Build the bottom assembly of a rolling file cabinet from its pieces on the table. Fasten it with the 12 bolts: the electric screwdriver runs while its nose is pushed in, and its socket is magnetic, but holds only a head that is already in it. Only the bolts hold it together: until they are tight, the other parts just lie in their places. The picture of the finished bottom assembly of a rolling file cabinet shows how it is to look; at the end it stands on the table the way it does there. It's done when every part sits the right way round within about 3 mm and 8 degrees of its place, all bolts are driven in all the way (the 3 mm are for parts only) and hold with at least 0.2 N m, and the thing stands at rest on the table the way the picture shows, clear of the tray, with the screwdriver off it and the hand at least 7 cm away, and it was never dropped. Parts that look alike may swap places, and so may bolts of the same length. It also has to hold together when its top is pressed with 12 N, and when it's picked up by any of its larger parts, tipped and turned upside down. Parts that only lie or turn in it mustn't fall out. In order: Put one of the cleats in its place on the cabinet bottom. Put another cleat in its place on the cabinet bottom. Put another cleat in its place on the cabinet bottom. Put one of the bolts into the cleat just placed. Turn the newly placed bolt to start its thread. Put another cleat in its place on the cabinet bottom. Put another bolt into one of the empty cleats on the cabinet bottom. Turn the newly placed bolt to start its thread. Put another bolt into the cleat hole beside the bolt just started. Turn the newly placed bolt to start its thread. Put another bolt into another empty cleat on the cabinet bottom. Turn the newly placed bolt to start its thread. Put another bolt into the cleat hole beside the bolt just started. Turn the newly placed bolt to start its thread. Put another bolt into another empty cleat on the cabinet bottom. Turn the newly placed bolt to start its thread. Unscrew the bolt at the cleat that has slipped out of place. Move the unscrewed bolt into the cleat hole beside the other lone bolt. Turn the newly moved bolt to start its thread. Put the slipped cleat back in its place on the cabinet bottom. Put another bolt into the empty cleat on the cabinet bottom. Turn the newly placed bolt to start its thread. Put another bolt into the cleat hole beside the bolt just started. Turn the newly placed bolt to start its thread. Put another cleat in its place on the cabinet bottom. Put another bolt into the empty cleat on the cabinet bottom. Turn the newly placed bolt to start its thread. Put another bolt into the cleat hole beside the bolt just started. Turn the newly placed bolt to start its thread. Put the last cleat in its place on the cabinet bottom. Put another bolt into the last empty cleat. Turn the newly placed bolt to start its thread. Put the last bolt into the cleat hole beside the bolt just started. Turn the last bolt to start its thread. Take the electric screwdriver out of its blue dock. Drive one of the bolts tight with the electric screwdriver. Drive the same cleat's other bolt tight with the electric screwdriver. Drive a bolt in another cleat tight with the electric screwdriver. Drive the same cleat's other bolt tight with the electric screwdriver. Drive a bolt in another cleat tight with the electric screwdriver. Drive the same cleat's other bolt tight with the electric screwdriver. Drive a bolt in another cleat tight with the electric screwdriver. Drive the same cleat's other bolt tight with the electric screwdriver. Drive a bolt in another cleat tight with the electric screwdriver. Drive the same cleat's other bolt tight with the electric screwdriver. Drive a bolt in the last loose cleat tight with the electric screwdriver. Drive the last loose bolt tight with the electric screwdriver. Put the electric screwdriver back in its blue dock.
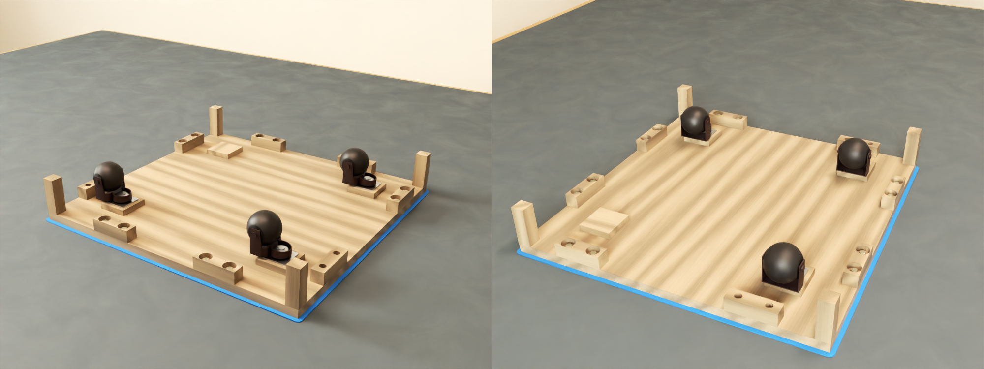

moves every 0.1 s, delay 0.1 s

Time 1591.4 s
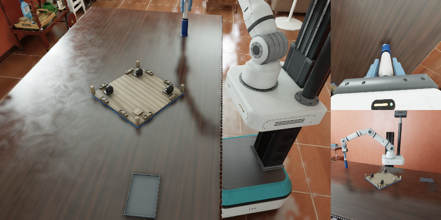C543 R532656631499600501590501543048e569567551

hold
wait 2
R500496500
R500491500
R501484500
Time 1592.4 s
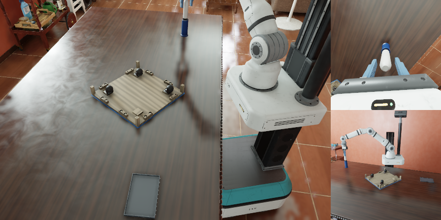C543 R532645631499600501590501543052e570564548

R499473500
R500477500
R500481500
R501487500
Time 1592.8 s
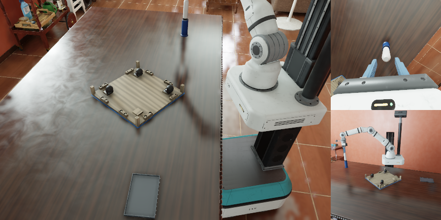C543 R532634631499600501590501543052e570562547

R501492500
R500496500
R500498500
hold
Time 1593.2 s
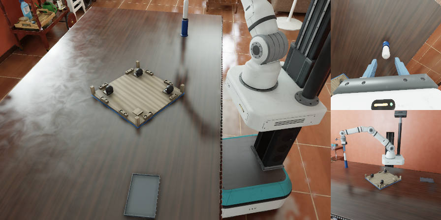C543 R532631631499600501590501543052e571561547

hold
hold
hold
hold
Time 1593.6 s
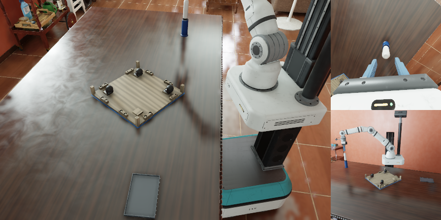C543 R532631631499600500590501543052e571561547

hold
hold
hold
hold
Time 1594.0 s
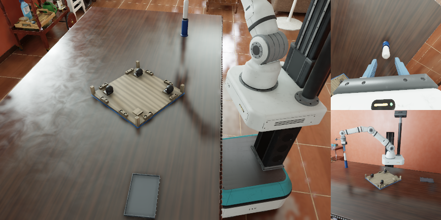C543 R532631631499600500590501543052e571561547

done
